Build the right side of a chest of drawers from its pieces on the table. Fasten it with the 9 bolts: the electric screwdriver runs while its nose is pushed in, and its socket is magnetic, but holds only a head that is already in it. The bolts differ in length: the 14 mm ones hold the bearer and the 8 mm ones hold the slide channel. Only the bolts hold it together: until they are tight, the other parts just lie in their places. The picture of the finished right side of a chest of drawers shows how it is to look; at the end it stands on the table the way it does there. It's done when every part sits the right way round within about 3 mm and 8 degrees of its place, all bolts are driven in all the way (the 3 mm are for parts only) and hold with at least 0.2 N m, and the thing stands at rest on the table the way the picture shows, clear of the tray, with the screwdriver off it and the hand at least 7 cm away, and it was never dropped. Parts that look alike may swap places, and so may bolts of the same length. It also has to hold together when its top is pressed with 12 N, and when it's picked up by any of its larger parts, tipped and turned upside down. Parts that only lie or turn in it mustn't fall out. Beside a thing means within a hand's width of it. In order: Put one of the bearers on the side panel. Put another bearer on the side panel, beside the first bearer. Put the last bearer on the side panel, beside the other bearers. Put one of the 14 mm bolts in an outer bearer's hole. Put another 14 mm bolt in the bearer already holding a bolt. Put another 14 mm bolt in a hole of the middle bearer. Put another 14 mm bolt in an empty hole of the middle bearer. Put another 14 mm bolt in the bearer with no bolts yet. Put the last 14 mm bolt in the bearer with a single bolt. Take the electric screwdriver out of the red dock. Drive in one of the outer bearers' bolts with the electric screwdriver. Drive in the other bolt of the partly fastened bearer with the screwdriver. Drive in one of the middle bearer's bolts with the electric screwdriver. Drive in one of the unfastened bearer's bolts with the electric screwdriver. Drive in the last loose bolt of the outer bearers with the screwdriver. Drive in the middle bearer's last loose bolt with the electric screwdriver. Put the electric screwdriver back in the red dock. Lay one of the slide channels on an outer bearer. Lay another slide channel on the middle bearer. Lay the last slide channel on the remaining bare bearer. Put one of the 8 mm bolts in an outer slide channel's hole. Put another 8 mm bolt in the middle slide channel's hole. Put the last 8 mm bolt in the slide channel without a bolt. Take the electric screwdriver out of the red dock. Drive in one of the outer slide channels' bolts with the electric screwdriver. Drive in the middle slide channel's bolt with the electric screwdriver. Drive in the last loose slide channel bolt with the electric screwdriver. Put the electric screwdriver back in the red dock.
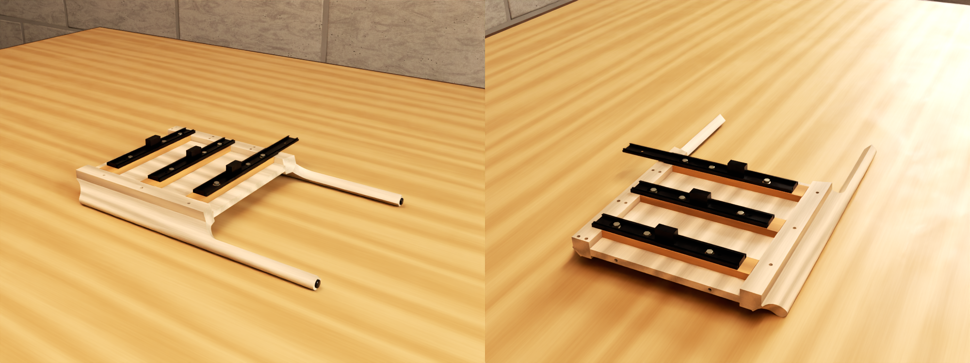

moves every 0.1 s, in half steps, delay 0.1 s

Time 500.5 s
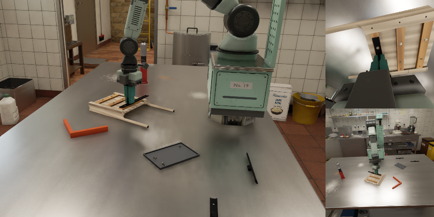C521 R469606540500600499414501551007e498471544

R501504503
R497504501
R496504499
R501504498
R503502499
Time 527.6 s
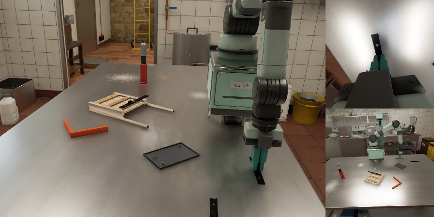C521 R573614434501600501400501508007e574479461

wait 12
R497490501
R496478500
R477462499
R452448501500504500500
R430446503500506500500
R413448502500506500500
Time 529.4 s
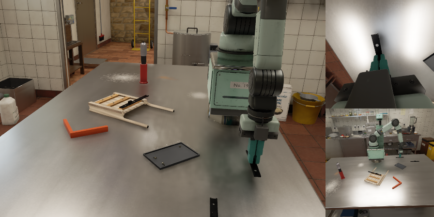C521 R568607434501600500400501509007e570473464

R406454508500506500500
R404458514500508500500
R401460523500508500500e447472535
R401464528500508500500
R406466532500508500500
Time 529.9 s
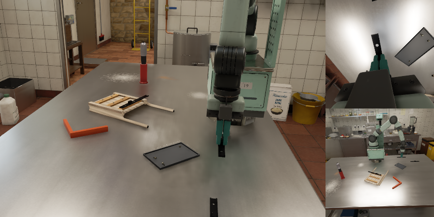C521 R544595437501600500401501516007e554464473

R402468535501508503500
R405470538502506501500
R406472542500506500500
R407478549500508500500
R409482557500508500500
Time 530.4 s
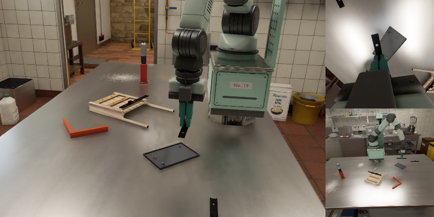C521 R519587446501600500402501522007e540459484

R411484562500508500500
R413484567499508502500
R418490571501508503500
R423496575502508501500
R426498578500508500500
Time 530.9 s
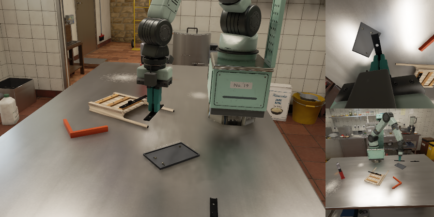C521 R496583463500600500404500529007e528457496

R430498580500508500500
R431500582500506500500
R433504588502508501500
R439508590502508501500
R444512594500508500500
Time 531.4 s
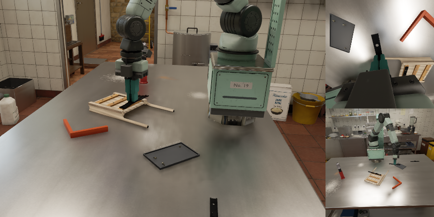C521 R477583484501600500407500536007e517458509

R450514594500508500500
R454516596500508500500
R460518596500506500500
R465520600500508500500
R473524597502508501500
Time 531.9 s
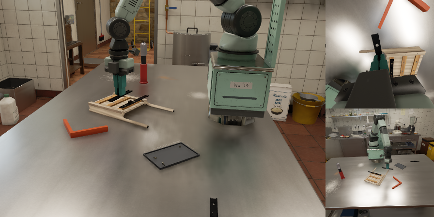C521 R464587509501600500409501542007e508461524

R477528601502508501500
R482530600500506500500e476522555
R484532601499506502500
R489538594500506500500
R494540581500506500500
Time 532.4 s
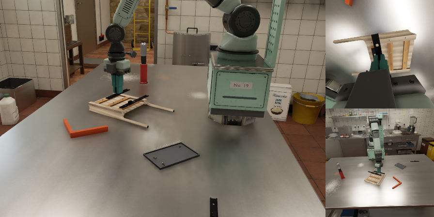C521 R458594536501600500412500548007e501467539

R496532559502504501500
R498520538
R499508519500502500500
hold
R500500500
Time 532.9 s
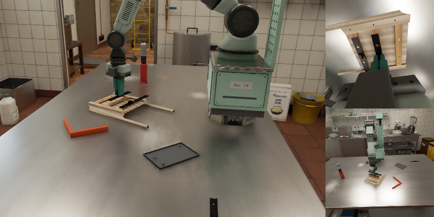C521 R457601550501600500414501551007e497472548

hold
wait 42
R500502500
R500506500
R499508502
R499510502
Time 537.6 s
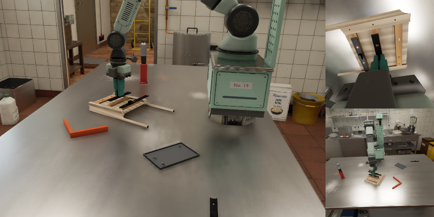C521 R457602550501600500414501551007e497473548

R499510502499500502500
R500512500
R500510500
R500508500
R500506500
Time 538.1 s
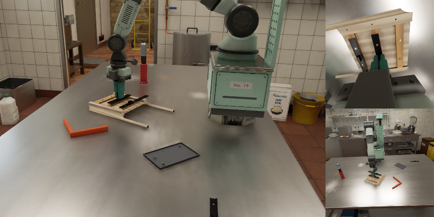C521 R456605550500600500414500551007e496474549

R500506500
R500506500
R500508500
R500500500
hold
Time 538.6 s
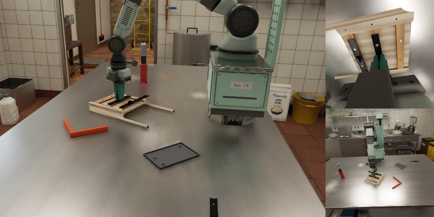C521 R457606550500600500414500551007e495476549

hold
hold
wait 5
R503502499
hold
R501502503
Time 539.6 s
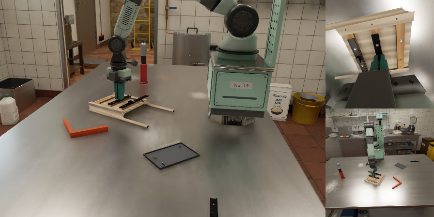C521 R457606550500600500414500551007e495475549

R499502504500500500500
R497502501
R499502497
R502502501
hold
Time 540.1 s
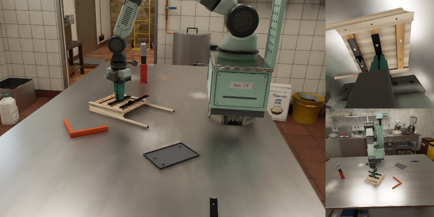C521 R457606550500600500414500551007e495476548

R499502502
R497502501
R499502497
hold
R502502501
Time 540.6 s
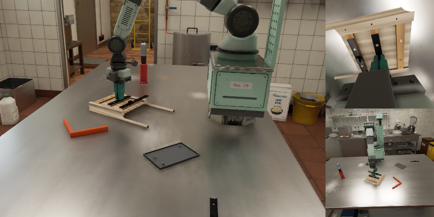C521 R457606550500600501414500551007e495476548

R501504503
R498502499
R497502497
R501502496
R503502497
R503502499
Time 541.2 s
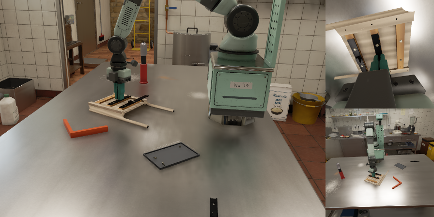C521 R457606550500600501414500551007e495476548

R500502500
hold
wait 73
R500500500
R500500500500500500514
R500500500500500500513
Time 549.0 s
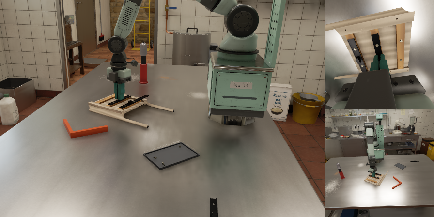C521 R457606550500600500414500551007e495476548

hold
hold
hold
hold
R500494500
R501480498
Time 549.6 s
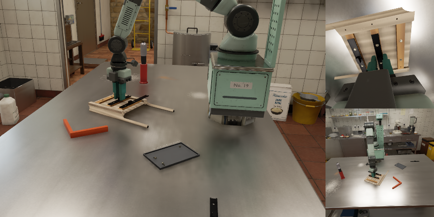C521 R457606550500600500414500551020e495476548

R503468482500498500500
R508462454500496500500
R513464423500494500500
R516472405500494500500
R520478394500492500500
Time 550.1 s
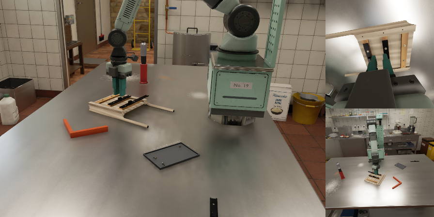C521 R459598538500600500412500548020e499469542

R522484395500492500500
R524488396498492499500
R525492394498492499500
R527492393500492500500
R530492391500494500500
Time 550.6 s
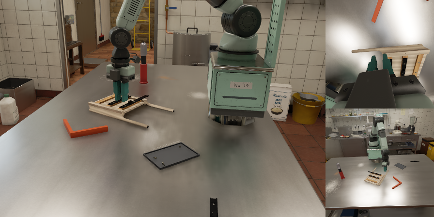C521 R465594511500600500409500542020e504465525

R531494394500494500540
R533496395500492500500
R535496395500492500500
R538496392498492499500
R539498395498494499500
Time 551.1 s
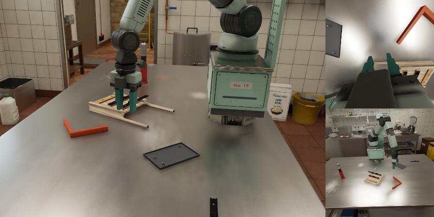C521 R474593483500600501407499536047e511465507

R542500398500494500500e534512436
R545504397500492500500
R544506404500492500500
R547506402500494500500
R550506401500494500500
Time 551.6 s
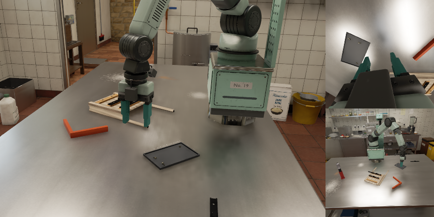C521 R485593456500600500405500530060e520469491

R552506407498492499500
R555506404498492499500
R554506407500494500500
R558508402500494500500
R558512407500494500500
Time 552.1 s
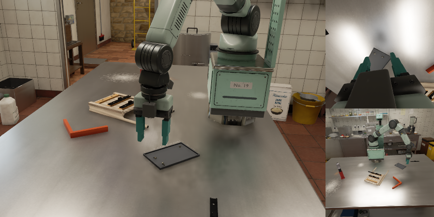C521 R500595431500600501403500524060e529475477

R562514408500492500500e545540451
R565516412498492499500
R567516412498494499500
R564518414500494500500
R567520412500492500500
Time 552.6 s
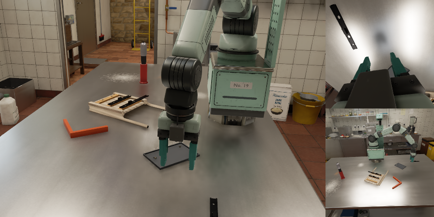C521 R517599407500600500402500518060e540486465

R567524417500494500500
R564522426498494499500
R553520441
R536516458500496500500
R520510478
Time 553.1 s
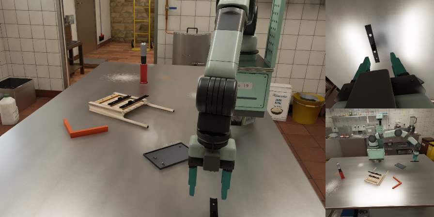C521 R532605388500600501401500513060e550503456

hold
hold
hold
hold
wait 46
R501504498498500499464
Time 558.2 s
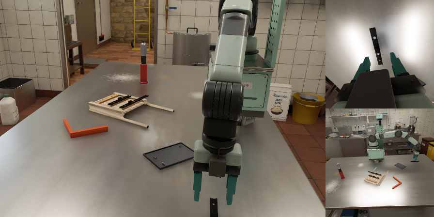C521 R534605386500600501401500512060e552506454

R502514494
R504524489499500502500
R508532486
R507536488
R503532493
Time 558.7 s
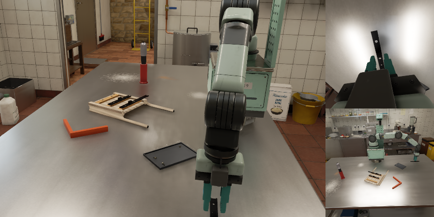C521 R535611384500600500401500512024e553512453

R501522496
R501510498
hold
hold
hold
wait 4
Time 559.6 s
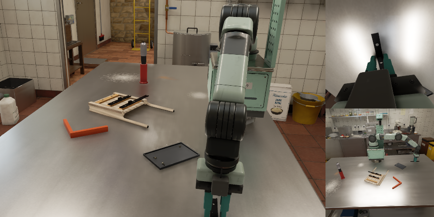C521 R535615383500600500401500512024e553517453

hold
hold
R500500500500500500476
hold
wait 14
R498492499
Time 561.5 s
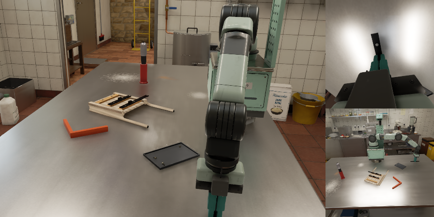C521 R535615383500600500401500512007e553517453

R498480499
R487464510
R472452534500502500500
R455444553500504500500
R446440567500506500500
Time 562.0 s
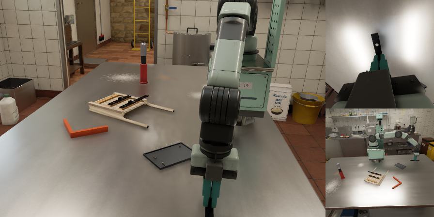C521 R531607388500600500401500513007e551508454

R441444573501506498500
R436450580501506498500
R437456583502506501500
R437458585502506501500e474434544
R438460585502506501500
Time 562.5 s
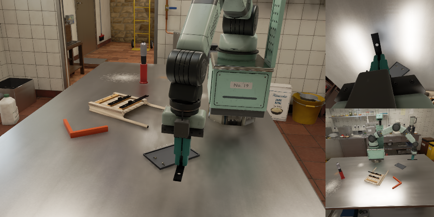C521 R517594406500600499402500518007e542485465

R438462587500506500500
R440468586501506498500
R438472592501506498500
R438476592502506501500
R438478592502508501500
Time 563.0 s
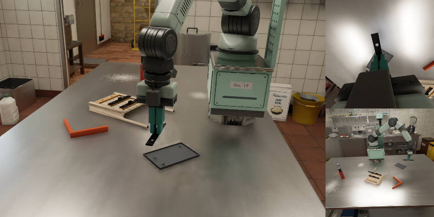C521 R499585431500600499403501524007e533470478

R443482589500506500500
R443482596500506500500
R447484595500506500500
R447488597500506500500
R448492598500506500500
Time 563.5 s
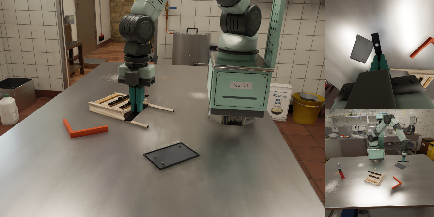C521 R484580456500600499404500530007e525462493

R453496598502508501500
R453498598502508501500
R452500599500506500500
R451502601500506500500
R456504596501506498500
